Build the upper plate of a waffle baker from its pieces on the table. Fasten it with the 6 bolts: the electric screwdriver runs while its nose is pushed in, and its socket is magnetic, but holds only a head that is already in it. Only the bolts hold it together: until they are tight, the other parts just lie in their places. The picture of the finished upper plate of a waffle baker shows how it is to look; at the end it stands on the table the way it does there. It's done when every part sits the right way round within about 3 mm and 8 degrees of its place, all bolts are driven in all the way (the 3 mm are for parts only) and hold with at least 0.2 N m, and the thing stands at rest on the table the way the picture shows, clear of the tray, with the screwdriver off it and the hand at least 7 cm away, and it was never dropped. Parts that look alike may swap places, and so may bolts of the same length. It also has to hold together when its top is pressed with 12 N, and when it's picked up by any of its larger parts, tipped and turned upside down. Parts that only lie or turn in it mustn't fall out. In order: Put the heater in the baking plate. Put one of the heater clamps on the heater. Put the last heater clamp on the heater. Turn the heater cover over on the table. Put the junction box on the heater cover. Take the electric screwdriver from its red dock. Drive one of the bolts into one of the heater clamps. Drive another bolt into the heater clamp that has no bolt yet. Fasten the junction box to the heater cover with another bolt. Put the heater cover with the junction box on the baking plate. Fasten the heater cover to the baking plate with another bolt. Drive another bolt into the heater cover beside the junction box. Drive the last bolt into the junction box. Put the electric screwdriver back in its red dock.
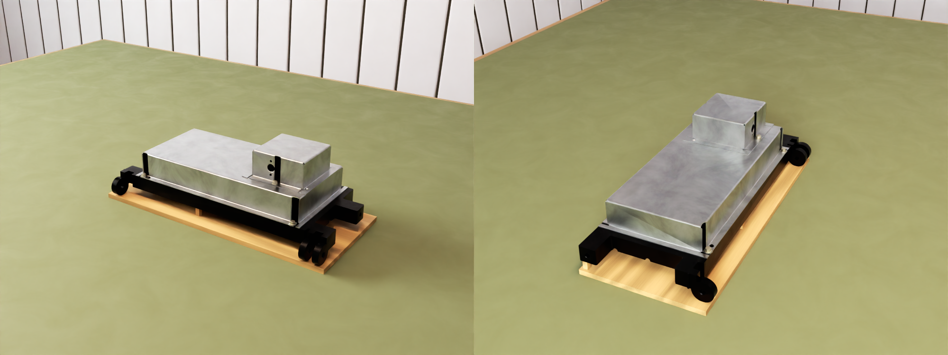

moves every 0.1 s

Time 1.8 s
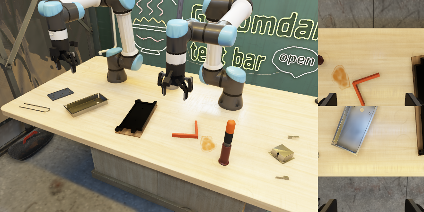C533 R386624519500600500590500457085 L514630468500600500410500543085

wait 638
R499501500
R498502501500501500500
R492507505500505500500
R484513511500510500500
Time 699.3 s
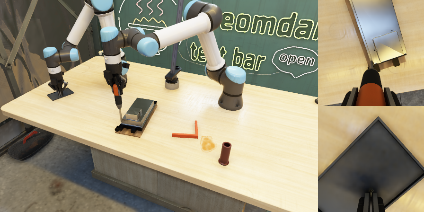C533 R335700596500600500600500498002 L446647510502600501582499442035

hold
hold
hold
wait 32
L500500500
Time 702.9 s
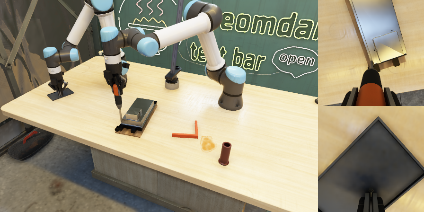C533 R335700596500600500600500498001 L446647510502600501582499442035

hold
L501500500
L501500500
L500500500
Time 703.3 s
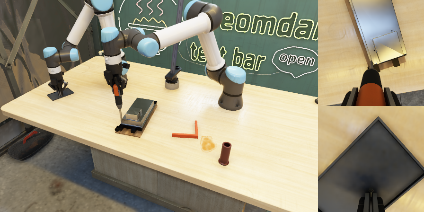C533 R335700596500600500600500498001 L446648510502600501582499442035

L500500501
L501500501
L501500501
L499500500
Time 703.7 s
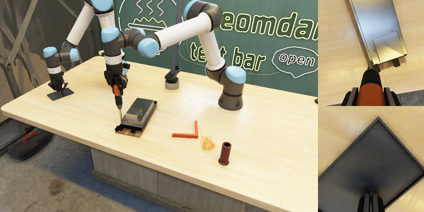C533 R335700596500600500600500498001 L447648510502600501582499442035

hold
L500500499
hold
hold
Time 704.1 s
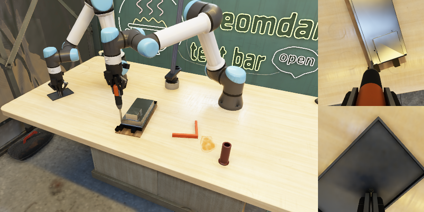C533 R335700596500600500600500498001 L446648510502600502582499442035

L500499501
hold
hold
L500500500
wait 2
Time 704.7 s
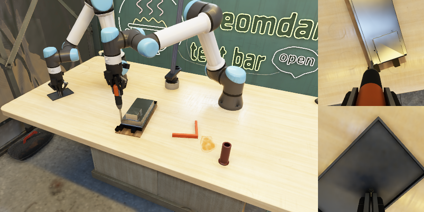C533 R335700596500600500600500498001 L446648510502600501582499442035

hold
hold
hold
hold
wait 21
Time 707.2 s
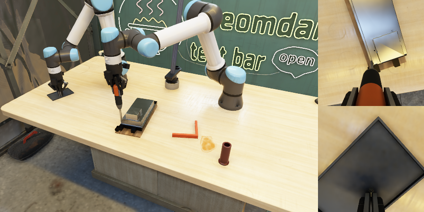C533 R335700596500600500600500498001 L446648510502600501582499442035

hold
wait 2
L501501500
R501498500 L501503500
R502494500500501500500 L501505500
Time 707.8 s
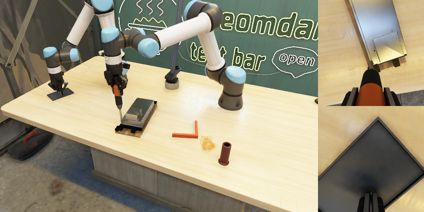C533 R336699596500600500600500498001 L447648510502600501582499442035

R504490498500503499500 L500506500
R509487494499506496500 L500505500
R516486489498510493500 L500505500
R524490483497514490500
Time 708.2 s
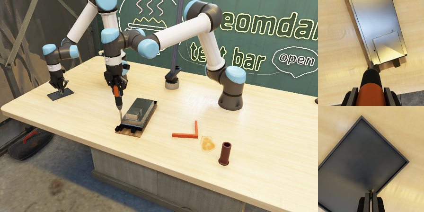C533 R340694593505600498599495489001 L446649510502600501582499442035

R529493480496518488500 L500505500
R532493478496520486500
R534491477497521484500 L500505501
R534492477499520484500
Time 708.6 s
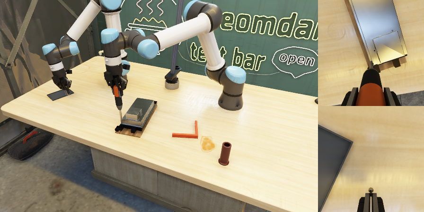C533 R353691584522597490589476462001 L446649510502600501582499443035

R534494477500519484500 L500505500
R534495476500520483500
R533496476501520482500
R534498476502519481500
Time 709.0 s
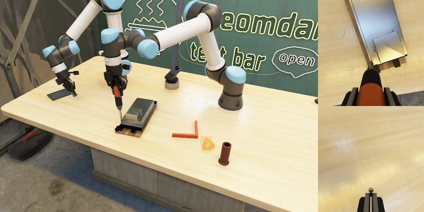C533 R368689574540590482566458438001 L446650510502600501582499443035

R534498477502518482500
R536496477504518482500
R537495477505518481500
R536495477505517480500
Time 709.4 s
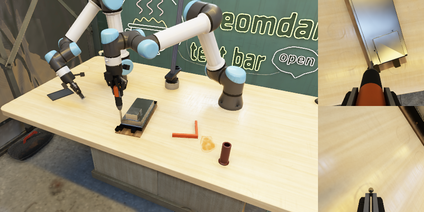C533 R383687564556578474535449421001 L446650510502600501582499442035

R535494477506516480500
R534492476507515480500
R534492475508514479500 L500505500
R532493477508513480500
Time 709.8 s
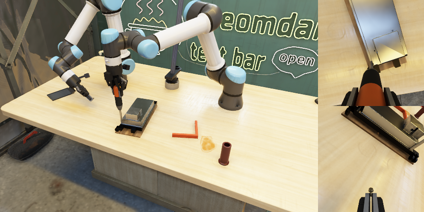C533 R399684553571563468501453412001 L446650510502600501582499442035

R531495478509513479500
R531495479509512479500
R533496479510511478500 L500505500
R533495479510510479500
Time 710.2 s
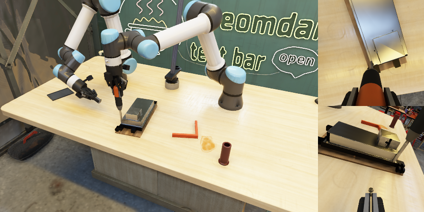C533 R413681544581545463474471408001 L446650510502600501582499442035

R533495479510509479500
R530496480510507481500
R525498482509505483500 L500505500
R517499488506504488500
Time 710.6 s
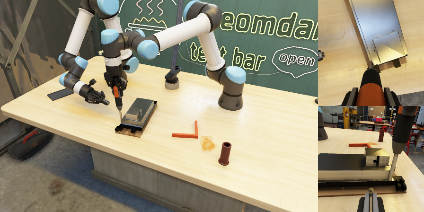C533 R426680535587528460459495409001 L446650510503600501582499442035

R510499494503502493500
R504499498501501497500
hold
R500500500
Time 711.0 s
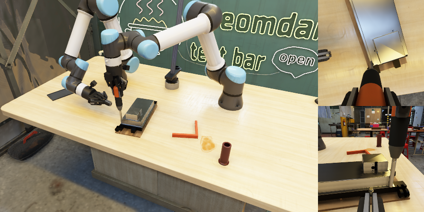C533 R428679534588523458457500410001 L446650510502600501582499443035

hold
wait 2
L500504500
L500501500
L500497500
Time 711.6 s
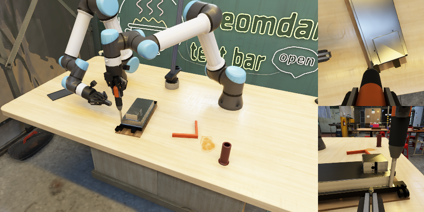C533 R428679534588523458457500410001 L446650510503600501582499443035

L501489500
L501481499
L501470499
L500471500
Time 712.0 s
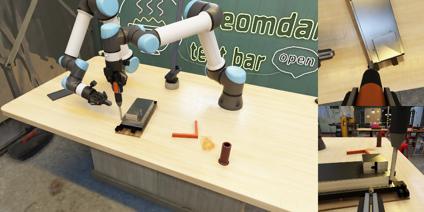C533 R428679534588523458457500410001 L447644510502600501582499442035

L500482500
hold
L500500500
hold
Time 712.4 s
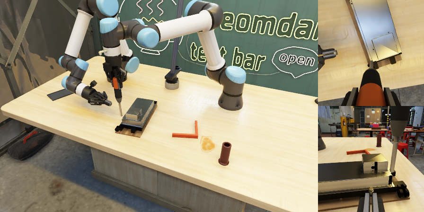C533 R428679534588523458457500410001 L447638510502600502582499442035

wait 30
L500498500
L499496500
L496492504500497500500
L492485511500493501500
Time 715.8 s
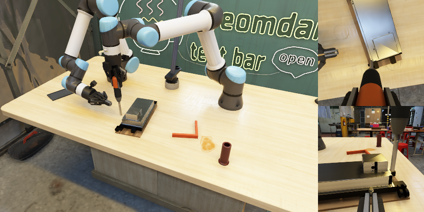C533 R428679534588523458457500410001 L446637510502600502583499444035

L487479518500489501500
L481475526500483501500
L477475531500479500500
L475477533500479501500
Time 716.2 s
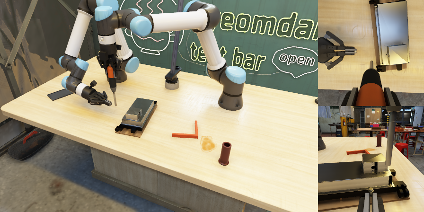C533 R428679534588523459457500410001 L438627521501600501594500465035

L478482529500481501500
L483488523500485501500
L489494515501490501500
L495498508501495501500
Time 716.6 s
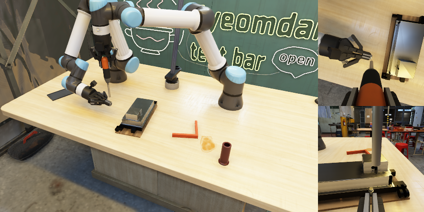C533 R428679534588523458457500410001 L431621531499600501599501488035

L498499503
hold
L500499500
hold
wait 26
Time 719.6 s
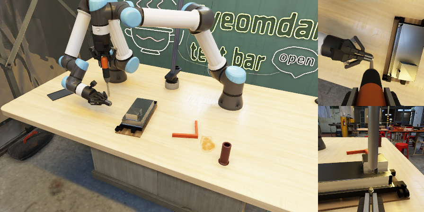C533 R428679534588523458457500410001 L430622532499600502599502489035

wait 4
L501502500
L502506500
L502512499
L503517499
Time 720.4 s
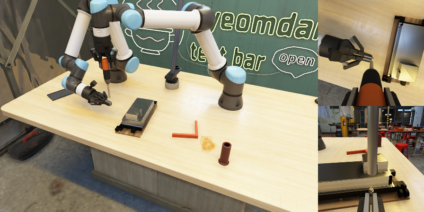C533 R428679534588523458457500410001 L431625532499600502599502489035

L503516500
L502509501
R500499500
L500500500
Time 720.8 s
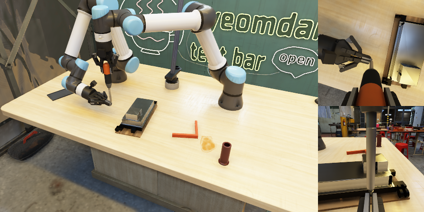C533 R428679534588523458457500410001 L432630532499600502599502489035

L500499500
L500499500
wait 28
L500500500
L500500500500497500500
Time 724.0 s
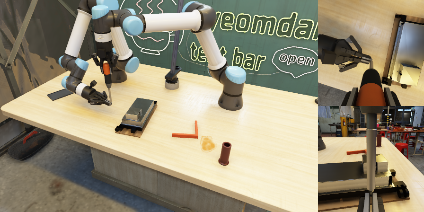C533 R428679534588523458457500410001 L432630532499600502599502489035

L500500500500493500500
L500500500500492500500
L500500500500493500500
L500499500500500500500
